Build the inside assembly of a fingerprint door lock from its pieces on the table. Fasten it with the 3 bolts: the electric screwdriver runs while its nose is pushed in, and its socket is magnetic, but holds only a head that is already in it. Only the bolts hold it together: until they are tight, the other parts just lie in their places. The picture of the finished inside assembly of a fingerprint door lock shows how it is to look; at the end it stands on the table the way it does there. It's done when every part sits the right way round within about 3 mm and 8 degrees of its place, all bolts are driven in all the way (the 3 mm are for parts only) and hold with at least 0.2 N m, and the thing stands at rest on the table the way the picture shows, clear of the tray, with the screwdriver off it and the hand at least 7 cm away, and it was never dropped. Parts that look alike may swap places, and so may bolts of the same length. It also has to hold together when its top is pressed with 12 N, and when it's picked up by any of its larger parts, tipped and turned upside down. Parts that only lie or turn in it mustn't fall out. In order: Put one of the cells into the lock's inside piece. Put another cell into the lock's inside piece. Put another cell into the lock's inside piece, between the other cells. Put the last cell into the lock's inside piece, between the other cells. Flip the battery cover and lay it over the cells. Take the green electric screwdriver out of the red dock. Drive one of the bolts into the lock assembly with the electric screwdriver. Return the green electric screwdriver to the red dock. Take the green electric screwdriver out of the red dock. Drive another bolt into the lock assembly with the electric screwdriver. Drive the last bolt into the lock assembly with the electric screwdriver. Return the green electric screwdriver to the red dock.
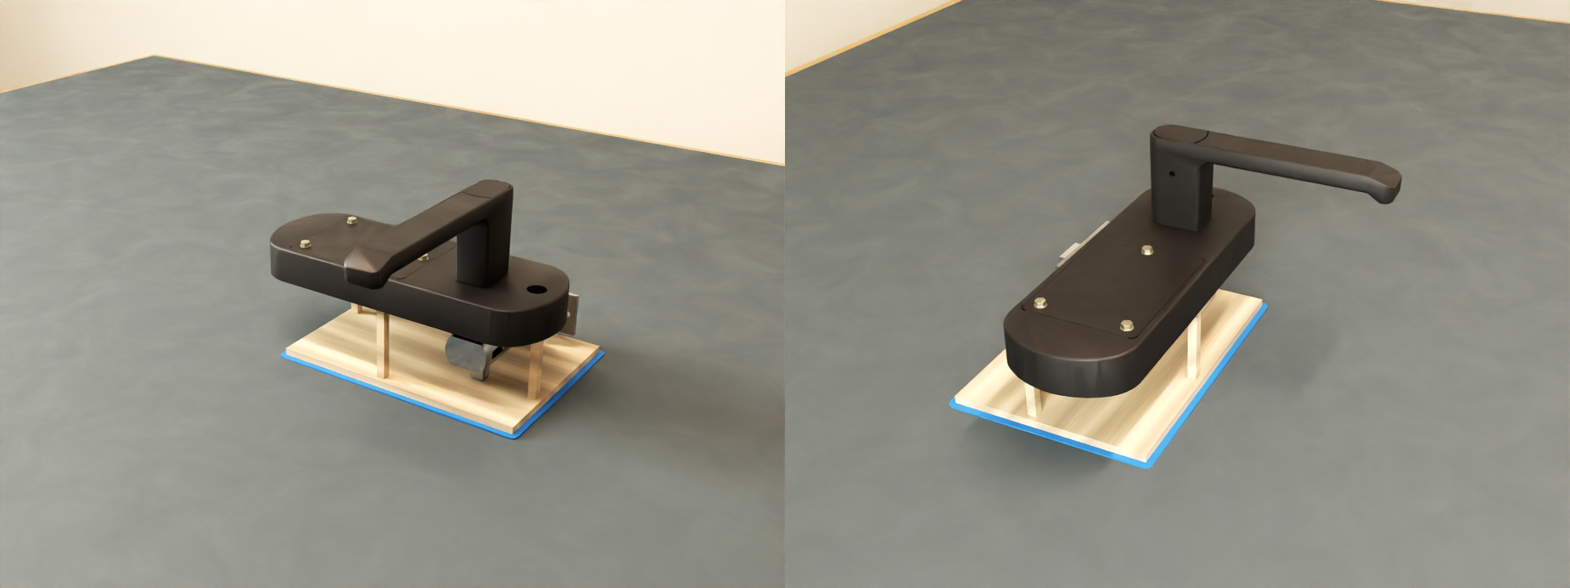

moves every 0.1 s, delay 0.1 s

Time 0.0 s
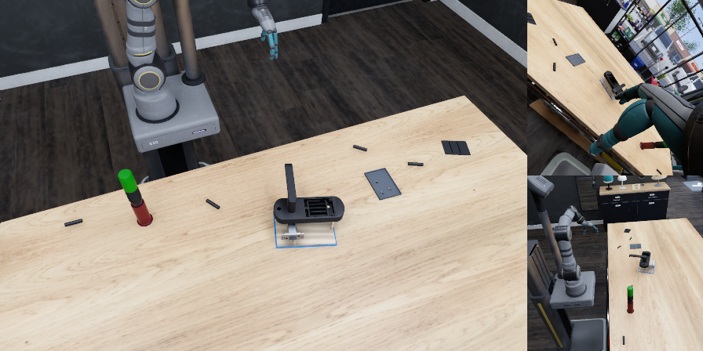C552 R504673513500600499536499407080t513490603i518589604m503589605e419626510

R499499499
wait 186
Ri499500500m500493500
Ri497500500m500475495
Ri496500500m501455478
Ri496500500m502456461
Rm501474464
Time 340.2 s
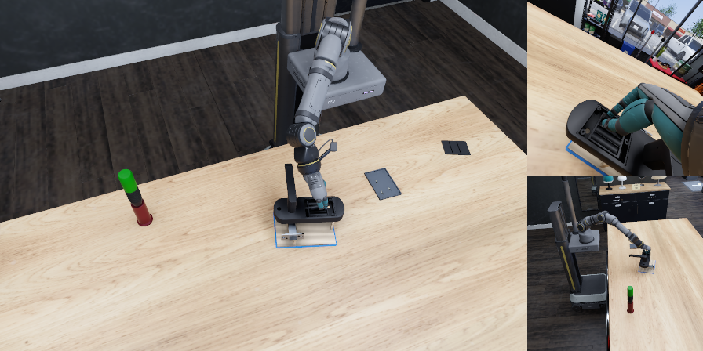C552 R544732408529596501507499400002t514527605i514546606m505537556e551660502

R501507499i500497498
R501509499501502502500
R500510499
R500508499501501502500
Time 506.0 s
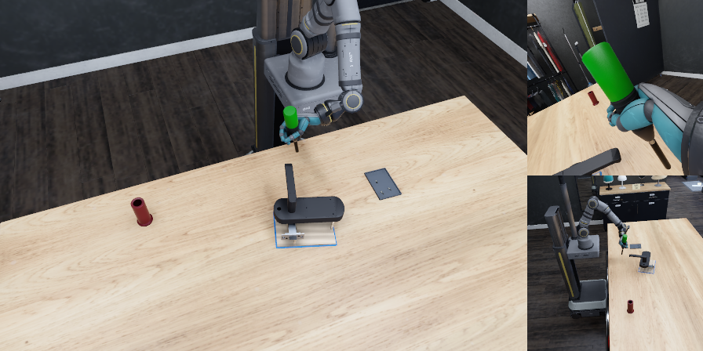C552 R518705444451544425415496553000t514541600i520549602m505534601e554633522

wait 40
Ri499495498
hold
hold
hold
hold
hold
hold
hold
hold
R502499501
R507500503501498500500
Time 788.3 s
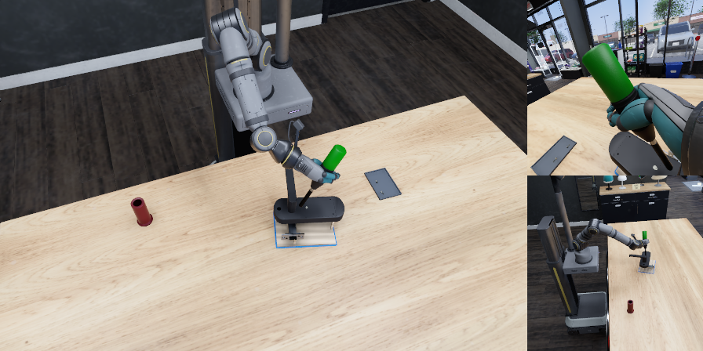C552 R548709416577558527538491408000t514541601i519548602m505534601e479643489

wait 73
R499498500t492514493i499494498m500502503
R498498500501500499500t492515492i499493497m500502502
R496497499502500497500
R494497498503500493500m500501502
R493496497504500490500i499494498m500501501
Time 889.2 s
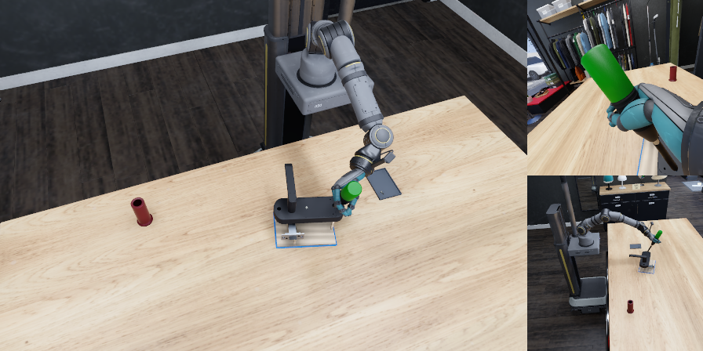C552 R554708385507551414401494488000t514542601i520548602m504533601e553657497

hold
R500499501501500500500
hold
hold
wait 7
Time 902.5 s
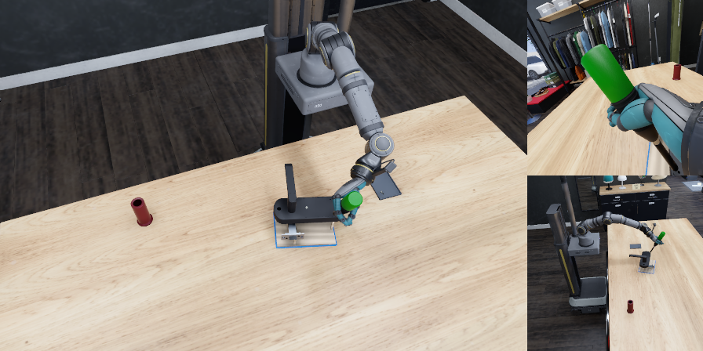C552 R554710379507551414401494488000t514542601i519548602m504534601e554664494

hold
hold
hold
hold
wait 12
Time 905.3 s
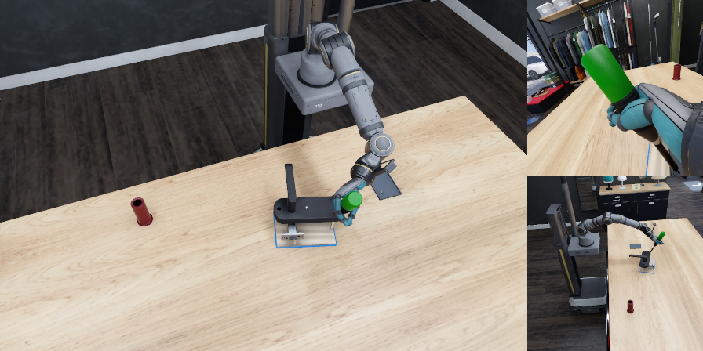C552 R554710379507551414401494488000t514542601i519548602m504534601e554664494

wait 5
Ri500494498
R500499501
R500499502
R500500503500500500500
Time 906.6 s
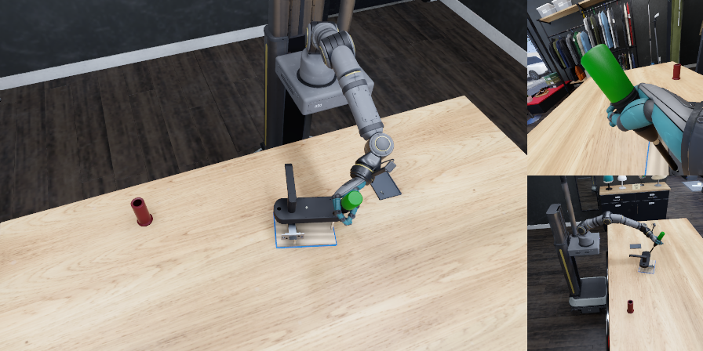C552 R554710380507551414401494488000t514542601i520548602m504534601e554663494

R500500502
R500500502
hold
R500500501
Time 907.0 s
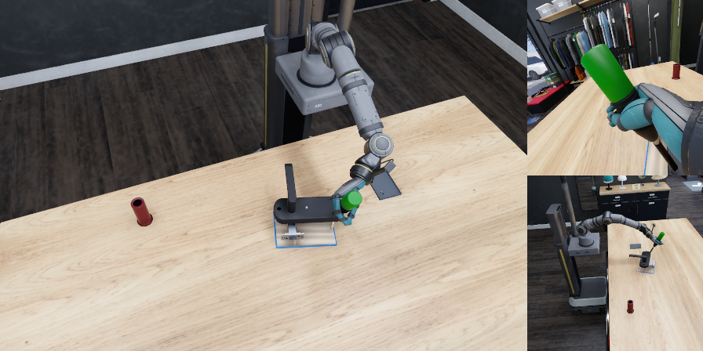C552 R554711380507551414401494489000t514542601i520548602m504534601e554663494

R500500501
R500501501
hold
R499500502
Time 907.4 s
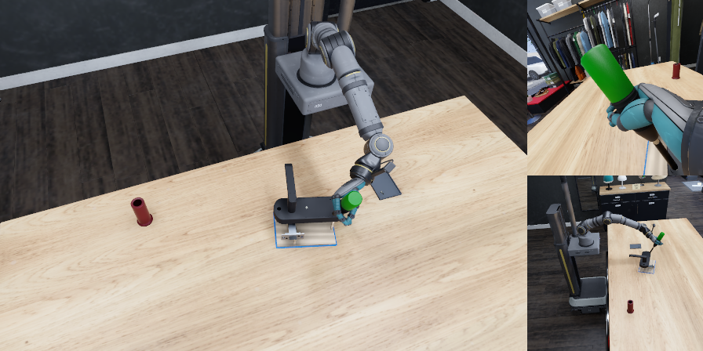C552 R555711380507551414401494488000t514542601i520548602m504534601e554663494

R499501502
R500499500
R500499500
hold
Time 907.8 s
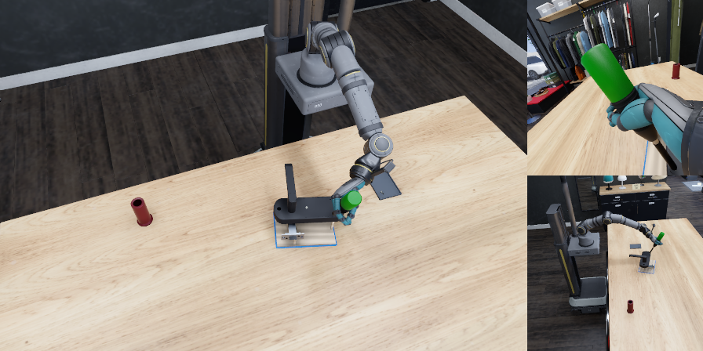C552 R554711380507551414401494488000t514542601i520548602m504534601e554663494

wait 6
Ri499494498
hold
hold
hold
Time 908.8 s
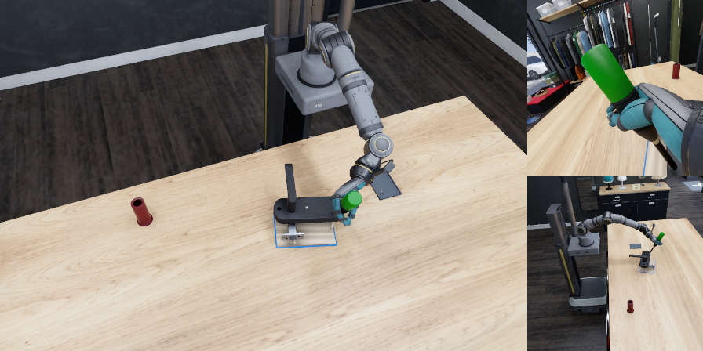C552 R554711380507551414401494488000t514542601i520548602m504534601e554663494

hold
hold
hold
hold
hold
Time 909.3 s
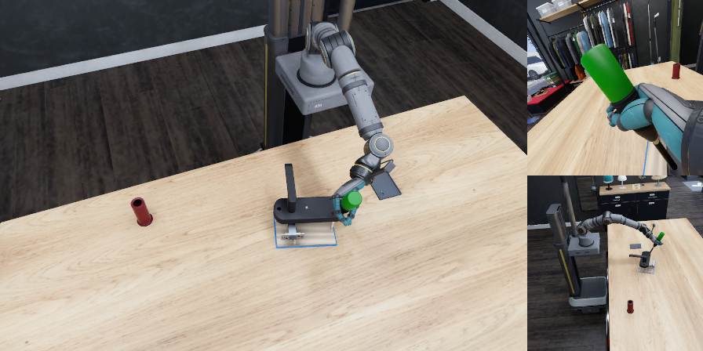C552 R554711380507551414401494488000t514542601i520548602m504534601e554663494

hold
hold
hold
hold
hold
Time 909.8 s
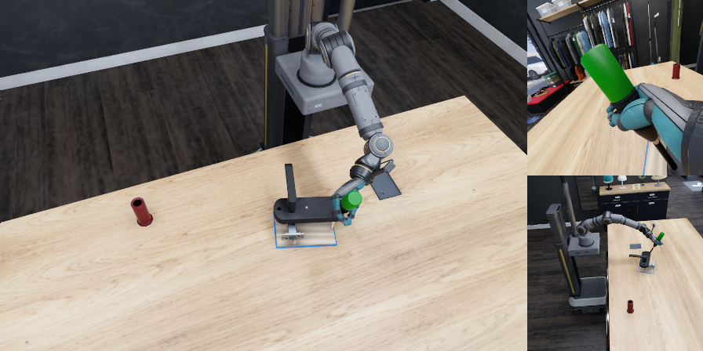C552 R554711380507551414401494488000t514542601i520548602m504534601e554663494

hold
hold
hold
hold
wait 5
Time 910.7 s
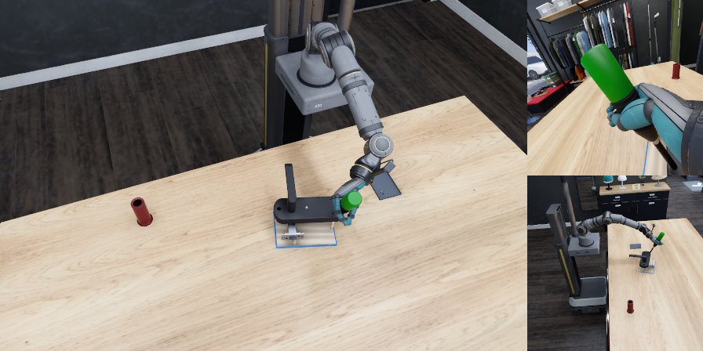C552 R554711380507551414401494488000t514542601i520548602m504534601e554663494

hold
hold
hold
hold
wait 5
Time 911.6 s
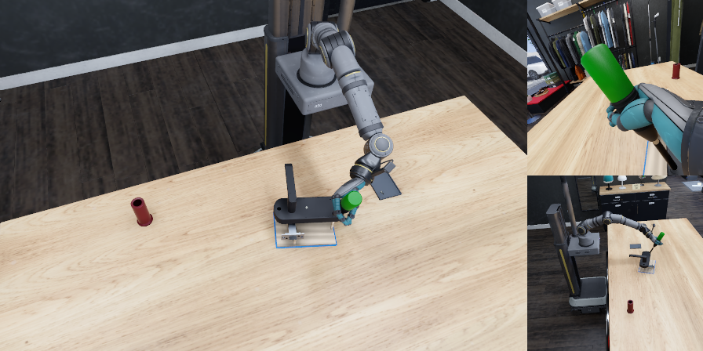C552 R554711380507551414401494488000t514542601i520548602m504534601e554663494

hold
Ri498494497
hold
hold
hold
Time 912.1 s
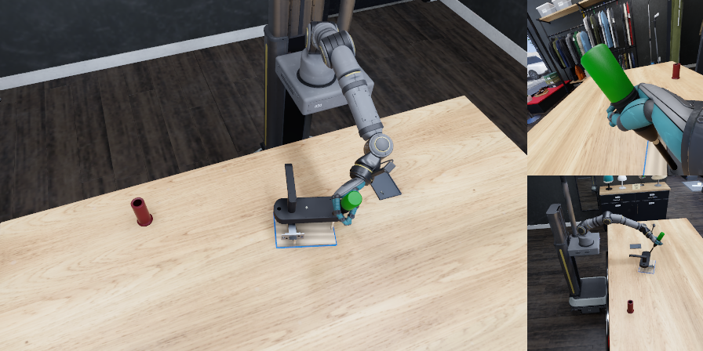C552 R554711380507551414401494488000t514542601i519548602m504534601e554663494

R500498502499500500500
R499496504497500500500
R499495506496500499500
R499495506495500499500
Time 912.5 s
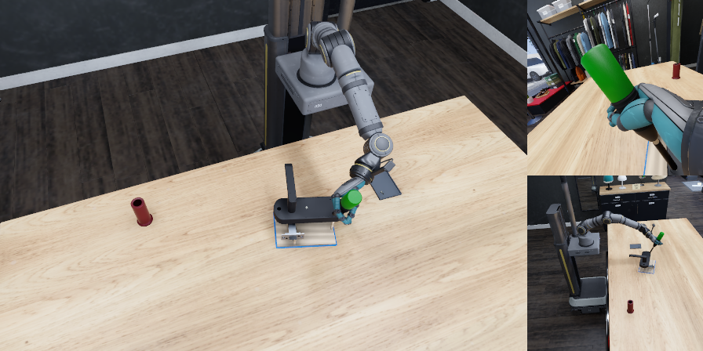C552 R554711381507549413401493488000t514542601i519548602m504534601e554662494

R499495506495500499500
R499495507495500499500
R500495507495500499500
R499495507495500499500
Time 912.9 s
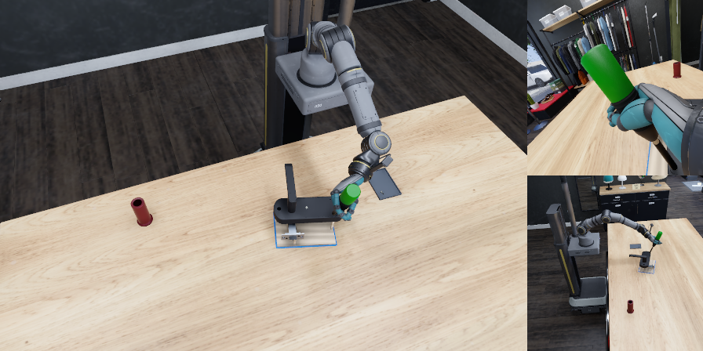C552 R554710383508543410401494489000t514542601i519548602m504534601e553660496

R500495507495500499500
R499495507495500500500
R499496507495500500500
R499496507495501499500
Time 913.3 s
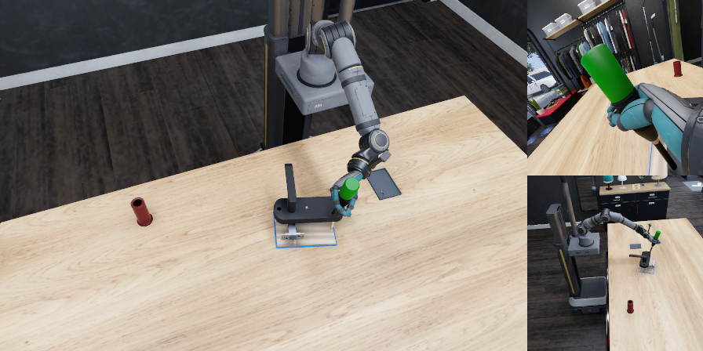C552 R554708385508537408401494489000t514542601i519548602m504534601e553657497

R499496507495501499500
R499496507495500499500
R499496507495500499500
R499496507495500499500
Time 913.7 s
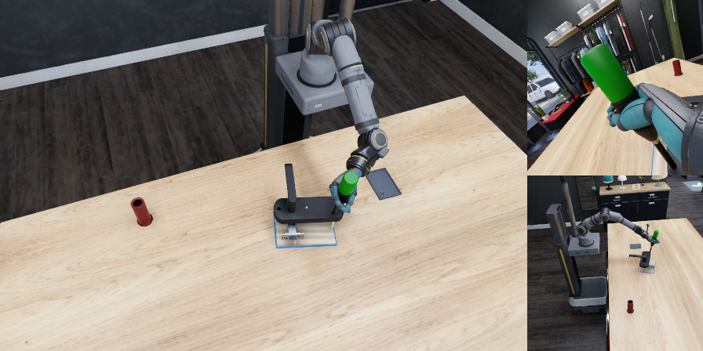C552 R554707387508531405401494489000t514542601i519548602m504534601e553656498

R499497507495500499500i499494498
R499497507495500500500
R499497507495500500500
R499497507495500499500
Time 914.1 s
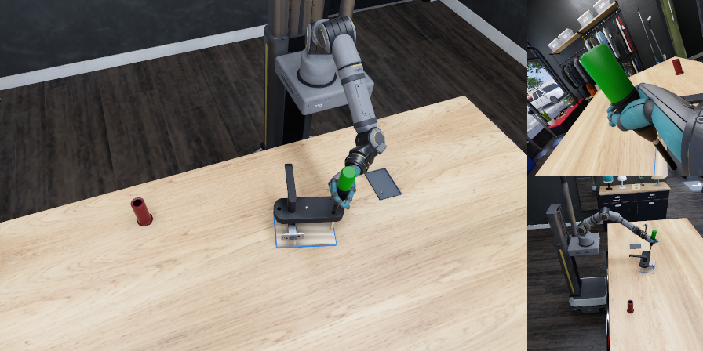C552 R554706389508524403401494490000t514542601i519548602m504534601e553654499

R499497507495500499500
R499497507495501499500
R499497507495501499500
R499498507495500499500
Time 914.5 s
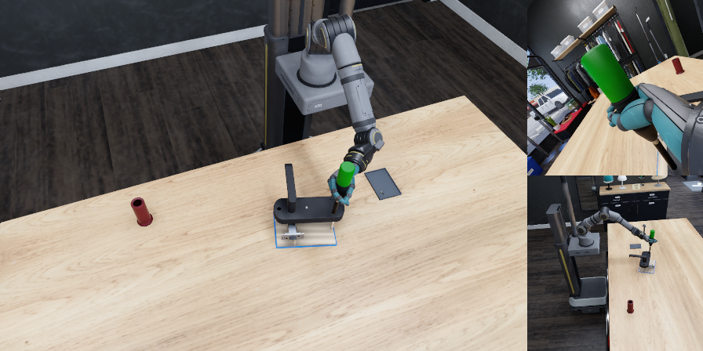C552 R553705391508517402401494491000t514542601i519548602m504534601e553654499

R499499506496500499500
R499499504497500500500
R499500503
R499501501
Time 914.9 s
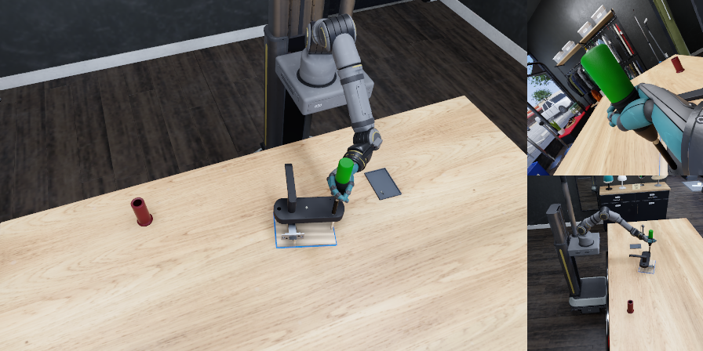C552 R553705393508512401401494491000t514542601i519548602m504534601e553653500

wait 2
R500500500
R500501500t492511494
hold
R500502501
R500499500
hold
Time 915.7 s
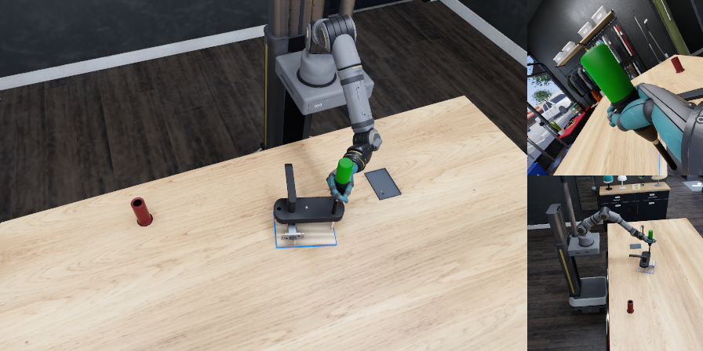C552 R553705393508512401401494491000t514542601i519548602m504534601e554654499

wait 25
Rt492510495
hold
hold
hold
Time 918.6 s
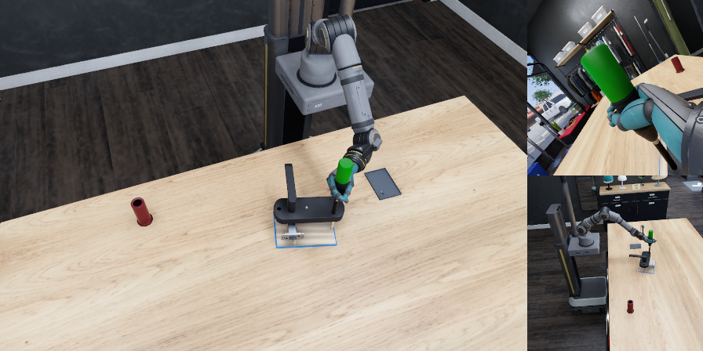C552 R553705393508512401401494491000t514542601i519548602m504534601e554654499

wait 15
Rt492512493
R499500501t492513493i499492497
hold
R499501501
R500502500t492514492
hold
R500503500
hold
hold
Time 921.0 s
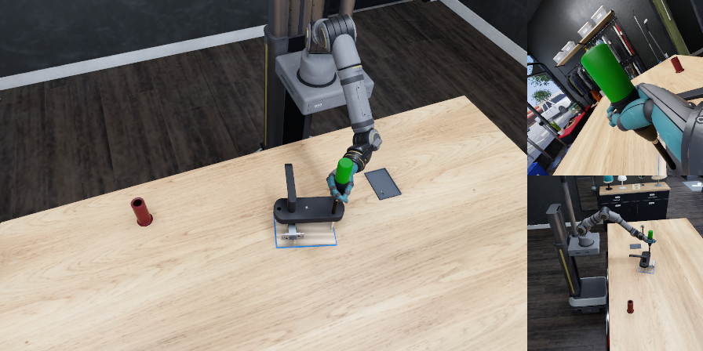C552 R553706393508512401401494491000t514542600i519548602m504534601e554654499

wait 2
R500502499
Rt492513493
hold
R500502500
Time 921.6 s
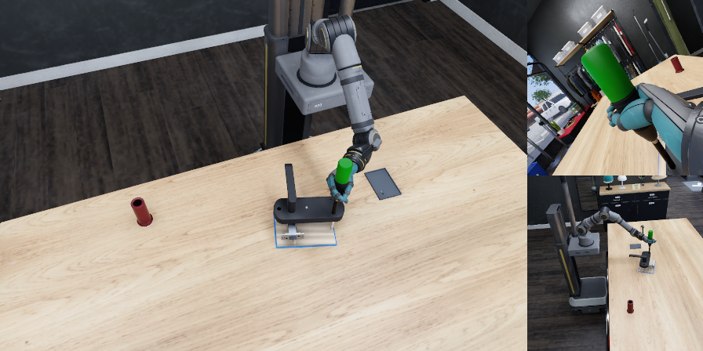C552 R553706393508512401401494491000t514542600i519548602m504534601e554654499

hold
R500503500
hold
hold
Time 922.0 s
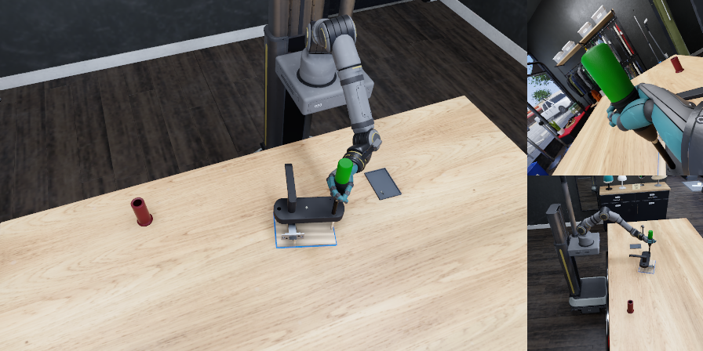C552 R553706393508513401401494491000t514542600i519548602m504534601e554654499

Rm500503503
hold
hold
R500503500m500502502
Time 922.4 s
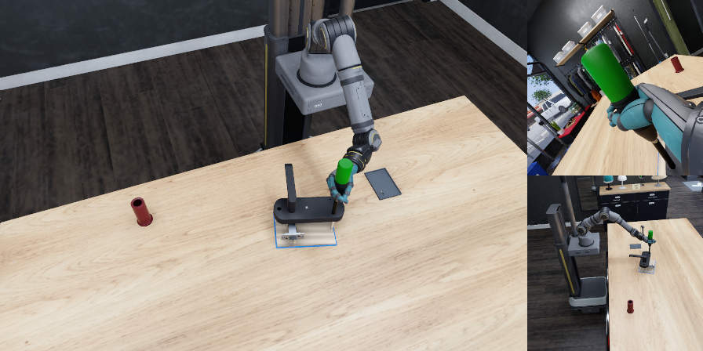C552 R553706393508513401401494491000t513542600i519548602m504534601e554654499

Rm500501502
hold
hold
hold
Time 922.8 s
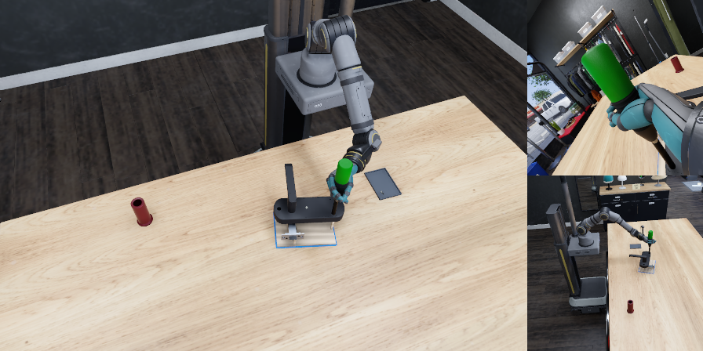C552 R553706393508512401401494491000t513542600i519548602m504533601e554654499

R500503500
hold
hold
hold
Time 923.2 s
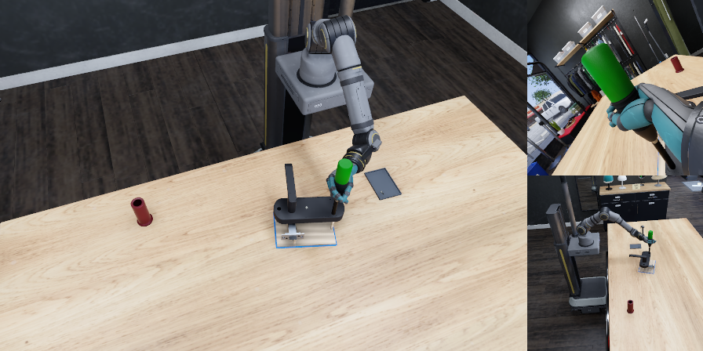C552 R553706393508512401401494491000t513542600i519548602m504533601e554654499

hold
hold
R500503500
hold
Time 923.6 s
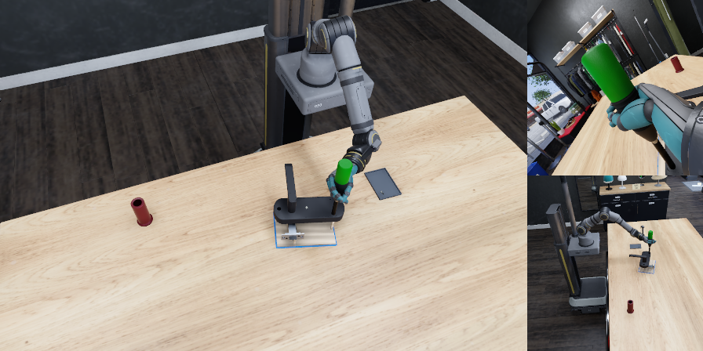C552 R553706393508512401401494491000t513542600i519548602m504533601e554654499

hold
hold
R500503500
hold
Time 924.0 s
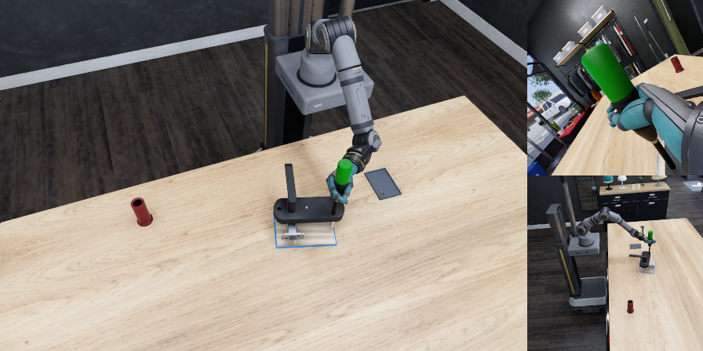C552 R553707393508512401401494491000t513542600i519548602m504533601e554654499

hold
hold
R500503500
hold
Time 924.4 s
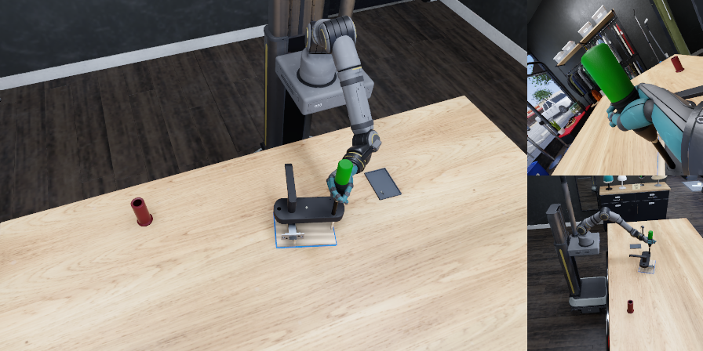C552 R553707393509512401401494490000t513542600i519548602m504533601e554654499

hold
hold
R500503500
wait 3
Rt492513493
hold
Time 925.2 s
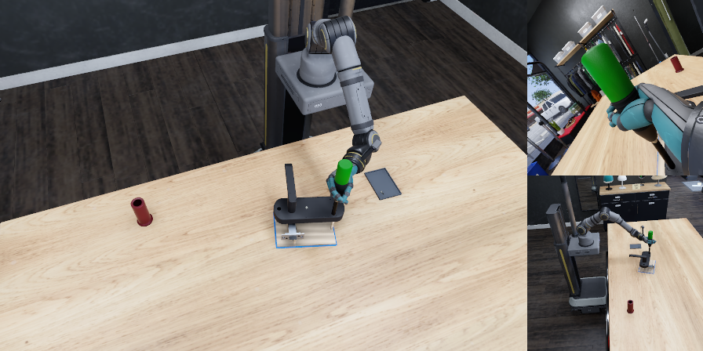C552 R553707393508512401401494491000t513542600i520547602m504533601e554655499

hold
hold
hold
hold
hold
hold
hold
hold
hold
hold
hold
hold
hold
hold
Ri499492496
hold
hold
Ri498493497
hold
hold
hold
Ri499492497
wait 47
Ri498492496
hold
hold
hold
hold
hold
hold
hold
hold
hold
hold
hold
hold
hold
hold
Rt492514492
hold
hold
hold
hold
hold
hold
hold
hold
hold
hold
hold
hold
hold
hold
hold
hold
hold
hold
hold
hold
hold
hold
hold
hold
hold
hold
hold
hold
hold
hold
hold
hold
hold
hold
Rm500501501
hold
hold
hold
Rt493513493i499492497m500501502
Rt493512493
R500501500t493511494i499493497
R500499500
R500496500m500502502
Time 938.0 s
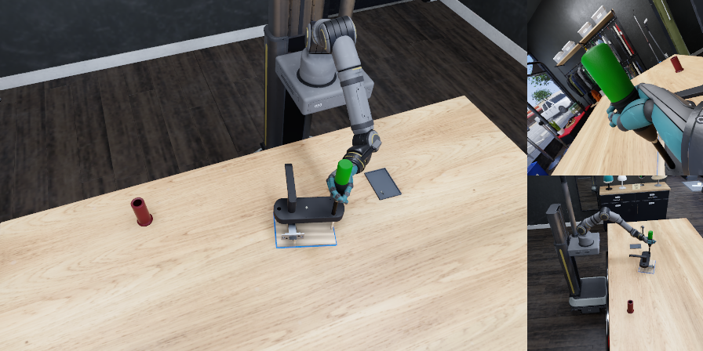C552 R553707393508512401401494491000t513542600i520547602m504533600e554655499

R500492500i499494498
R500488501500500499500
R502483506500502497500t493510495
R505480513501505494500
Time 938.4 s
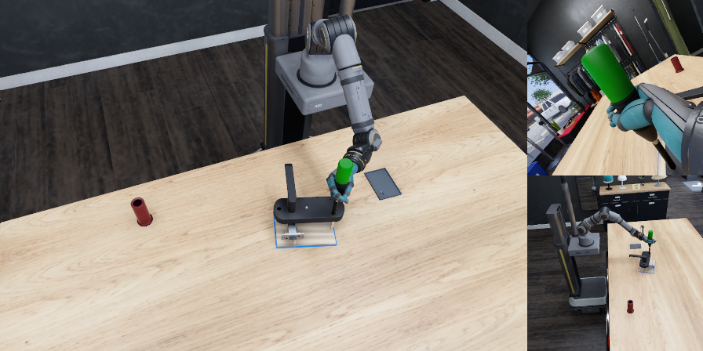C552 R553705393508512401401494491000t513542600i520547602m504533600e554653500

R508483523502509489500
R512488531502513484500
R514496538502517480500
R516503542502520478500
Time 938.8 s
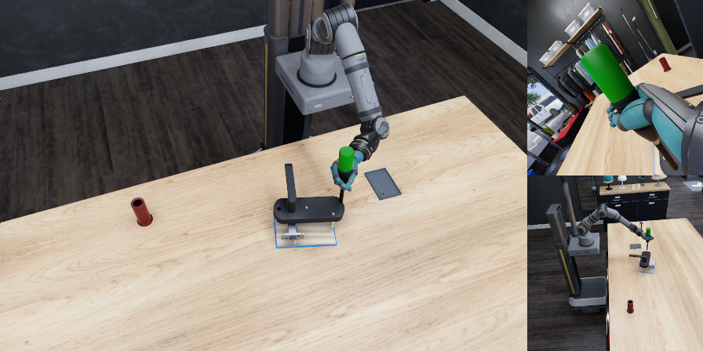C552 R555699400501513401400506500000t513542600i520547602m504533600e554647504

R517510544501521477500
R518514544500522477500
R518518543499523478500
R518522543498524479500
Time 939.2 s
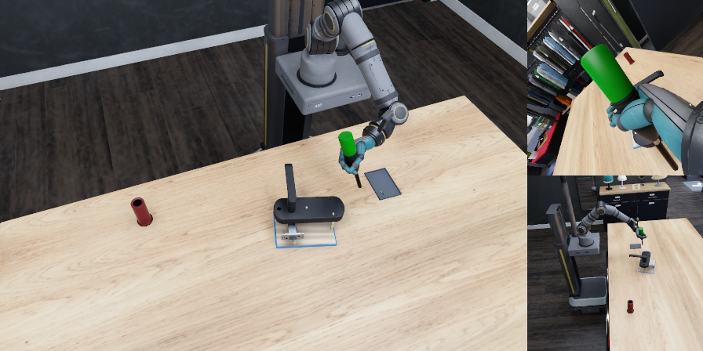C552 R561702415481515403408532523000t513542600i520547602m504533600e557644508

R517525542497525480500
R516527542496526480500
R516529542495526481500
R516531542495526482500
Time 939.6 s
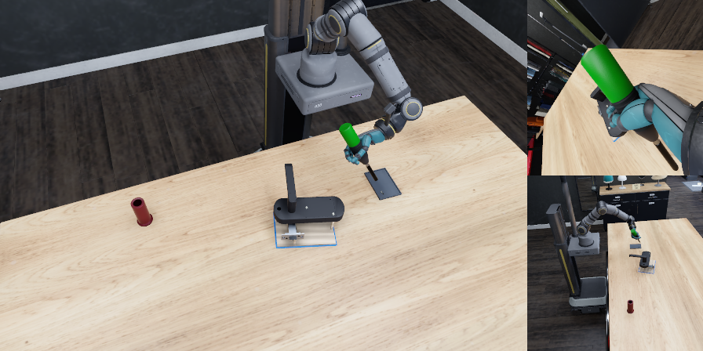C552 R566710430459519411428554545000t513542600i520547602m504533600e560645507

R516533542495526484500
R516534540495526485500
R514533535495523488500e505514489
R511531528496519490500
